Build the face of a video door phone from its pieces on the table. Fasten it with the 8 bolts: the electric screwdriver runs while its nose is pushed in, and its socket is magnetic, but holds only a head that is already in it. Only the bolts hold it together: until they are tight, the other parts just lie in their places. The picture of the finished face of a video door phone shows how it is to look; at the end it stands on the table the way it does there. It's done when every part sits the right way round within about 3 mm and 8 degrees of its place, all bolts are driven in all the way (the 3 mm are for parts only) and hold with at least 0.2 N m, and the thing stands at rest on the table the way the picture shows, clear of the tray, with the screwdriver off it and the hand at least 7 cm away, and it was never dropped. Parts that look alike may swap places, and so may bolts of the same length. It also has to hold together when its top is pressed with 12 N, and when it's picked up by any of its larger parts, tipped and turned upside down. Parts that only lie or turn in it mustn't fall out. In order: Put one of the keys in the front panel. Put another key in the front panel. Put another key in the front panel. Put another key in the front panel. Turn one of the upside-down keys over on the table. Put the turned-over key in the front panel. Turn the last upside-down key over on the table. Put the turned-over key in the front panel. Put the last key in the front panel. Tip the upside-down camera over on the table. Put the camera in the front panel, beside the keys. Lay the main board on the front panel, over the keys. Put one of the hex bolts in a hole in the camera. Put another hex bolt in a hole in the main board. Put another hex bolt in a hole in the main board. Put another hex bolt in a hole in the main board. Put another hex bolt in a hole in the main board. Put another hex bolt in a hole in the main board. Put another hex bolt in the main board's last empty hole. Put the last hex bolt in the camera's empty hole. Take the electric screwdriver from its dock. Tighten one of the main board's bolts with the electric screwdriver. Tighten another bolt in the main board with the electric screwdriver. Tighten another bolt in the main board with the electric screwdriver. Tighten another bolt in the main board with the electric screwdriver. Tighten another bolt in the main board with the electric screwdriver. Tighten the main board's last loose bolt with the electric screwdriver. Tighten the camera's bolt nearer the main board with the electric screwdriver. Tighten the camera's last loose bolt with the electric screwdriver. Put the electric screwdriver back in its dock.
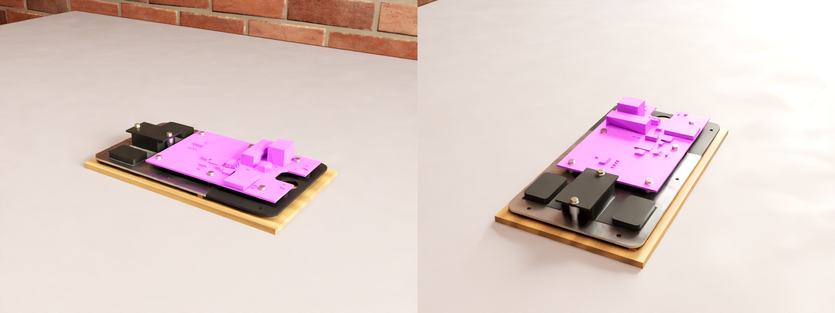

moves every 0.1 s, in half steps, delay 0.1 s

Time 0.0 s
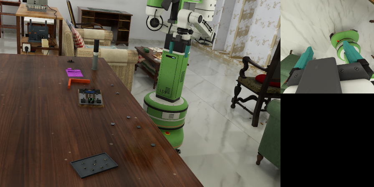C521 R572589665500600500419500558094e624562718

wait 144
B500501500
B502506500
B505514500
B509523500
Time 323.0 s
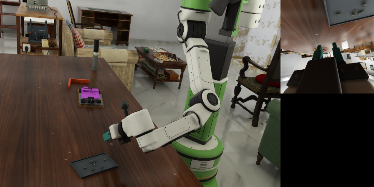C521 R486639485454564561420499440032e577598501

R461524421513448516500
R467526431511456515500
R472524447507466512500
R478518463504476509500
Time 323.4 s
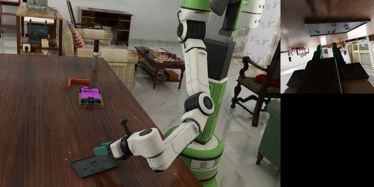C521 R479643468427551545447499415032e572603505

R486510482502486504500
hold
R496500500498498501500
R498500501
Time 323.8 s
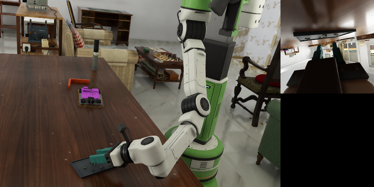C521 R476646462420547538457500410032e570604506

hold
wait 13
R500498500500500500480
R500500500
R500504500
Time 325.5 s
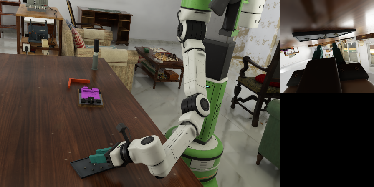C521 R476646462420547537458499409032e570604506

R498508501500502500500
R498510501
R498512501
R500514500
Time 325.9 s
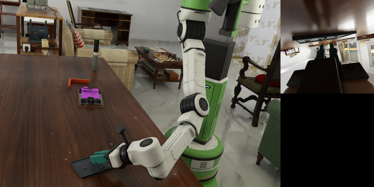C521 R475648462420547538457499410012e569604506

R500512500
R500508500
R500508500
R498508501500502500500
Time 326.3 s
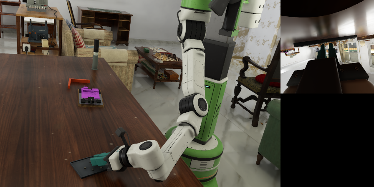C521 R475650462420547538457499410012e568605506

R500508500
R500506500
hold
hold
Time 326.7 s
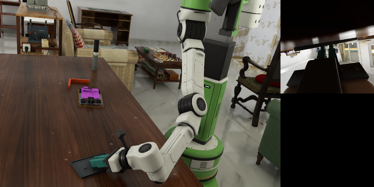C521 R475652462420547538456499410012e567604506

hold
hold
hold
R500500500500500500488
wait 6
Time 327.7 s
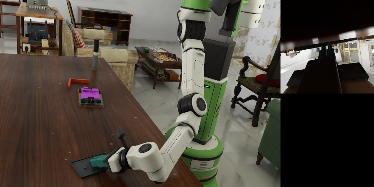C521 R475652462420547538456499410006e567604506

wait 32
R500494500
R501488502
R500476511499504498500
R499466524498510494500e520492492
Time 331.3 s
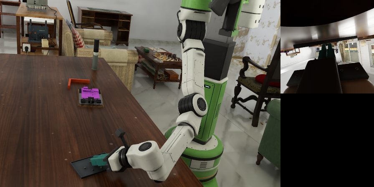C521 R475651462421547538456499410006e567604506

R496458543494520492500
R497458560491530489500
R493462578487540484500
R493470592484546483500
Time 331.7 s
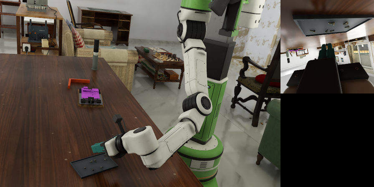C521 R474642473432555548441498419006e571602504

R492482601482550482500
R492490605482552482500e479474476
R492494607481552484500
R493498604478552488500
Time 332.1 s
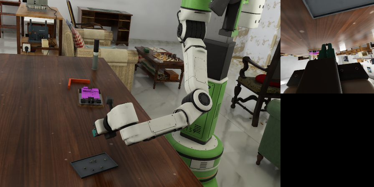C521 R473639492456568558419498441006e569598500

R493500603476550488500
R493498603476550490500e456476483
R494498600475550493500
R493498598475548497500
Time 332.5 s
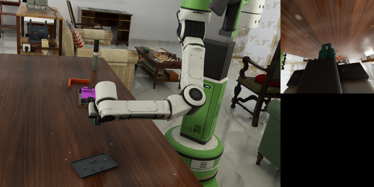C521 R471639516487582555402499480006e561593496

R491498599476548499500
R493498598477548501500e434476497
R493498598476548504500
R492498596476546505500
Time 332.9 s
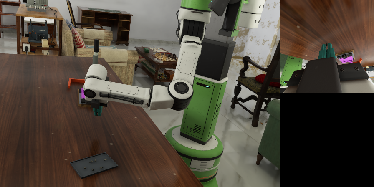C521 R470639537505591540401499516006e548589495

R492500596477546507500
R492500596478548509500
R491498599477548512500e412476528
R489498600479546513500
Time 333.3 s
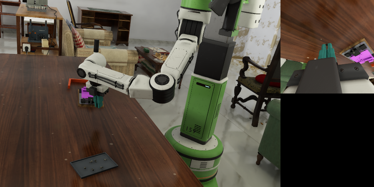C521 R468639557511597521413499549006e532585498

R490498597481548517500
R491500599482548518500
R492502601484548519500e415480557
R492506601485548521500
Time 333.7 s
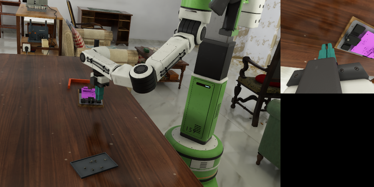C521 R465639578503600503435499576006e513581507

R492510596488548522500
R493514594489546522500
R495518582492540518500
R496518569494534518500e463494552
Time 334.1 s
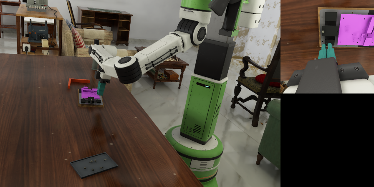C521 R463642598487599495465500594006e498578521

R496516549496524512500
R498512531499516507500
R499506513500508504500
R500500504
